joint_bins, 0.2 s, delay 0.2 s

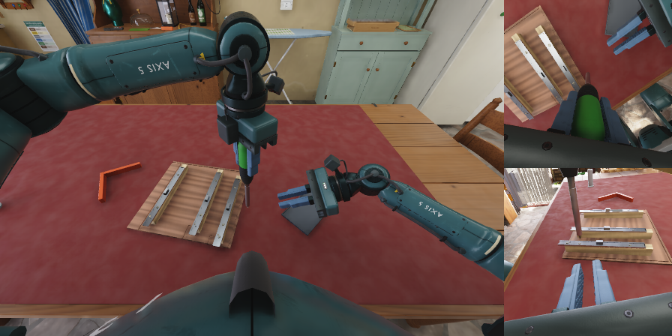R joints 31 50 -47 105 -63 53 -79, 407 -81 114, 0 92 -38, 99 5 13, 15. L joints 98 18 -82 101 -80 98 32, 395 11 255, 0 0 -100, -80 -60 0, 30. Torso joints 357. Base. Head 0 45. Camera 111 0 527, 71 0 -71, 0 -100 0

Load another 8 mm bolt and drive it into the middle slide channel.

144 128 121 125 105 144 114 34 123 153 128 143 127 129 118 0 128 128 128 128 128 128
